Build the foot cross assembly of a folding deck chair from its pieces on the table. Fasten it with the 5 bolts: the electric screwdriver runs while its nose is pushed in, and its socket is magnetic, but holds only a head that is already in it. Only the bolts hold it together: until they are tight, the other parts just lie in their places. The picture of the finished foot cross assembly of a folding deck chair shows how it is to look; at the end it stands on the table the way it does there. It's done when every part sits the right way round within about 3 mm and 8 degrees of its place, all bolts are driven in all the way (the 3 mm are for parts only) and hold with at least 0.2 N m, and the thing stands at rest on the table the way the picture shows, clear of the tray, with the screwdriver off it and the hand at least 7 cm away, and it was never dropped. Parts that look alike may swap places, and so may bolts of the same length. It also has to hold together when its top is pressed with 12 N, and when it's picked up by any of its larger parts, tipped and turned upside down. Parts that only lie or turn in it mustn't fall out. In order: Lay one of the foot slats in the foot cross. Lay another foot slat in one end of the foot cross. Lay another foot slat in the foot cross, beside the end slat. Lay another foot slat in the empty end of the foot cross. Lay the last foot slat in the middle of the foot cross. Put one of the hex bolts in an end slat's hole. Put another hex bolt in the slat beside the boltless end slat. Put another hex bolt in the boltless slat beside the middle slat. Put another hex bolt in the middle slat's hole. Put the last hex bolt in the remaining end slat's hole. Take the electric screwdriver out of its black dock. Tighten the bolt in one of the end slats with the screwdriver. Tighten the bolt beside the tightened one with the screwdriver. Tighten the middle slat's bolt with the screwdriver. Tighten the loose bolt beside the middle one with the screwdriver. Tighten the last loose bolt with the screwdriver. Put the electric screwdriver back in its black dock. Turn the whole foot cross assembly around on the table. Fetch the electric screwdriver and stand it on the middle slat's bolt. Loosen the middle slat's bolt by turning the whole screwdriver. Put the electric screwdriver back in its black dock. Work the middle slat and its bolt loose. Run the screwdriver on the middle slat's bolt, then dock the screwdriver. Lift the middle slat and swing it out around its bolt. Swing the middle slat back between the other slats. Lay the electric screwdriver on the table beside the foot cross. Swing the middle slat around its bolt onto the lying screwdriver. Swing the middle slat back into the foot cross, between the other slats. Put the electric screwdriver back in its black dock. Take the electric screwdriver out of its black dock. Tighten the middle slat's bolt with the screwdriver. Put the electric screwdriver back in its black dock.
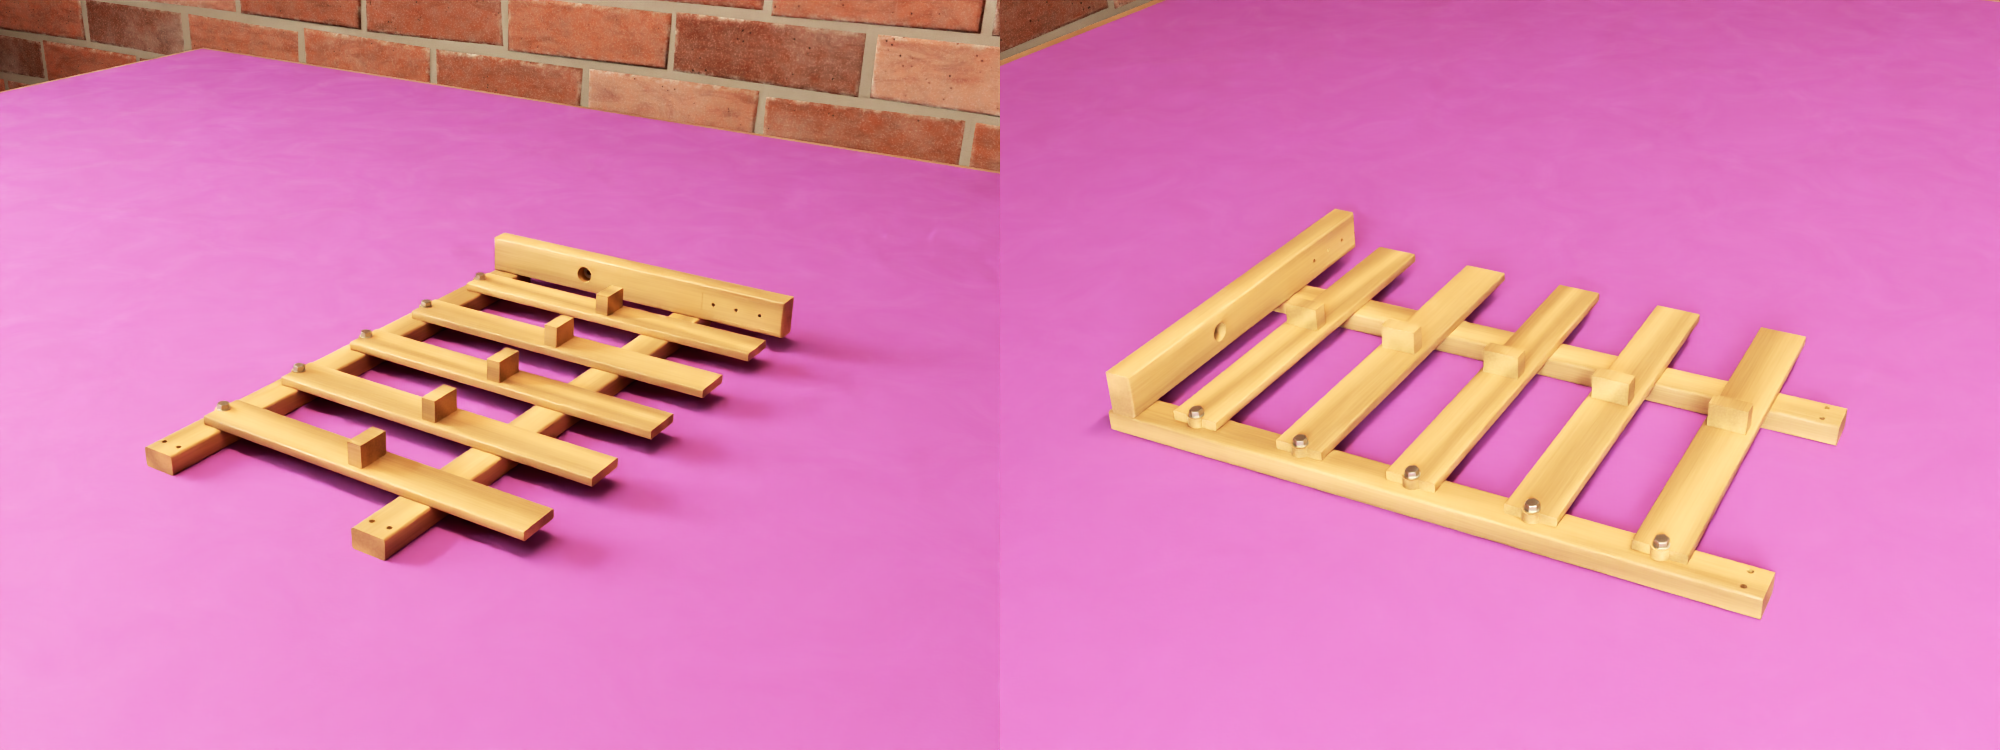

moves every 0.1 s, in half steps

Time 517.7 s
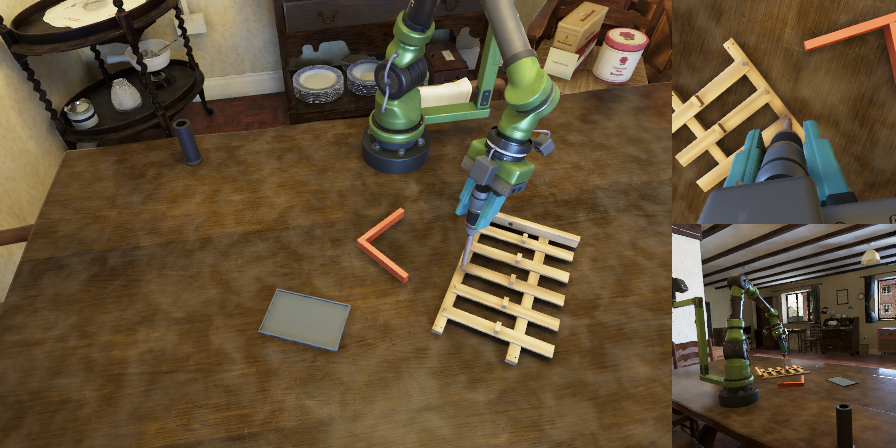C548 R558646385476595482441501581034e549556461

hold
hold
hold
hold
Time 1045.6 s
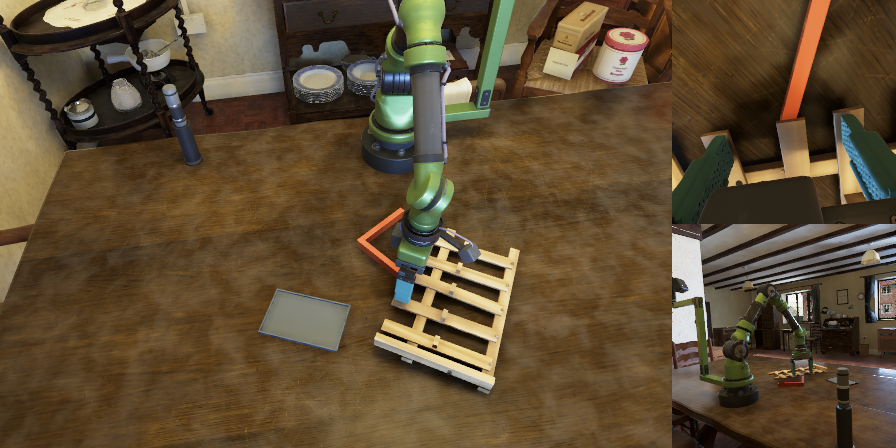C548 R534678377496600502540500592094e534567432

hold
hold
hold
hold
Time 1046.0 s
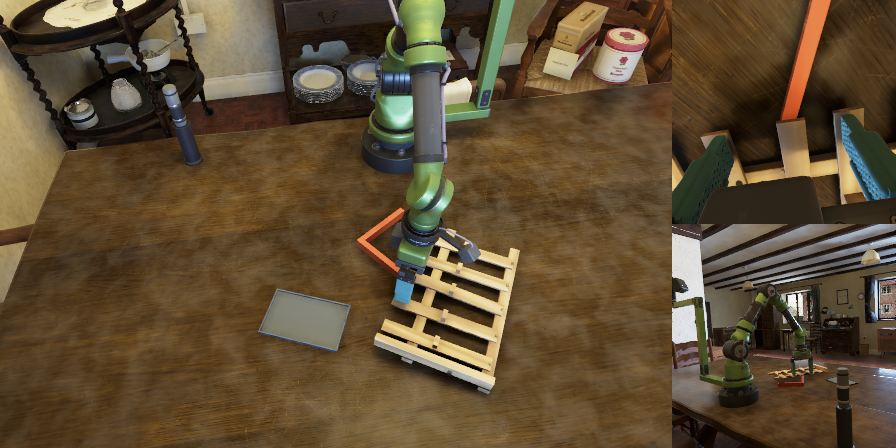C548 R534678377496600502540500592094e534567432

hold
hold
hold
hold
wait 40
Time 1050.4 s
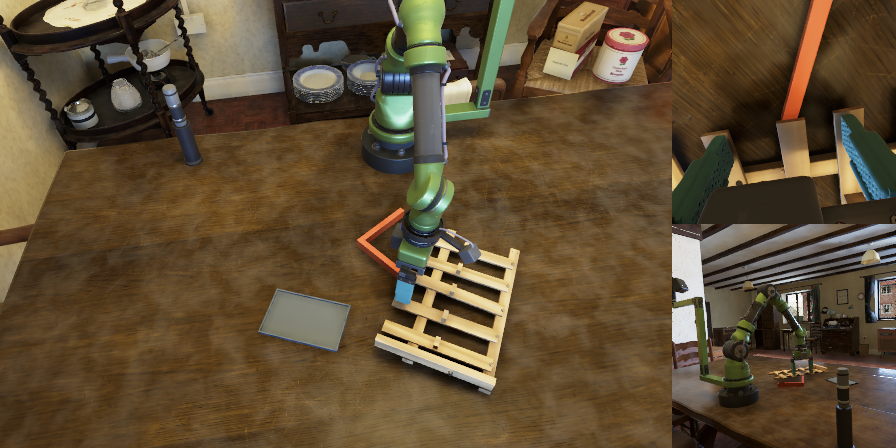C548 R534678377496600502540500592094e534567432

hold
hold
hold
hold
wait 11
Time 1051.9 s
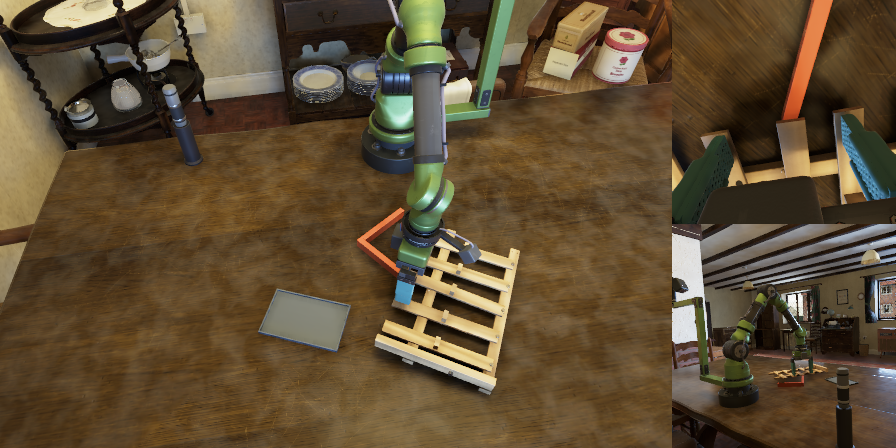C548 R534678377496600502540500592094e534567432

hold
hold
hold
hold
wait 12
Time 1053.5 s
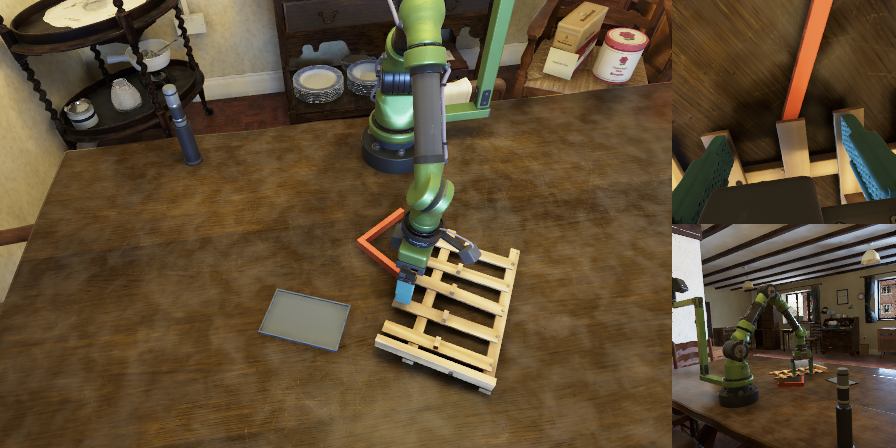C548 R534678377496600502540500592094e534567432

hold
hold
hold
hold
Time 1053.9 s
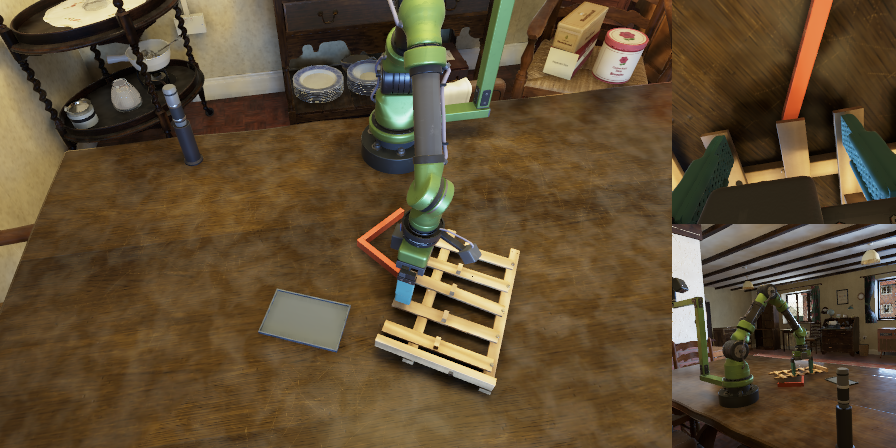C548 R534678377496600502540500592094e534567432

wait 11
R500526506
R500524506
R498522504
R498518504
R498514504
R500508503
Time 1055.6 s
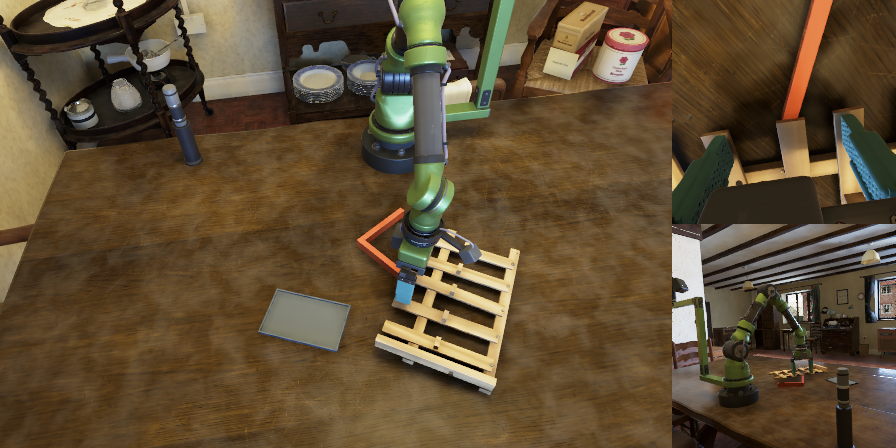C548 R534678377496600502540500592094e534567432

R500502503
R499498501
R499494501
R499492501
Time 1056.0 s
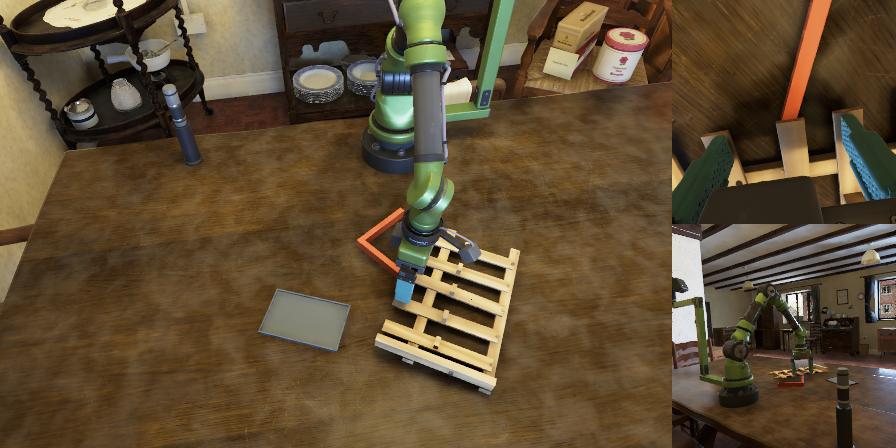C548 R534678377496600502540500592094e534567433

R500492500
hold
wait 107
R500500500500500500460
R501500501500502500460
